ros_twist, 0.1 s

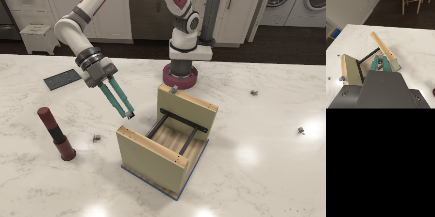R 441 -182 229, 52 58 -62, 40 -81 -43, 12. Camera 796 -96 610, -69 2 -72, -1 100 4

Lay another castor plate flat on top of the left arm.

twist: {linear: {x: 0.086, y: 0.042, z: 0.029}, angular: {x: -0.57, y: -0.69, z: 1.12}}
gripper: {position: 0.000}
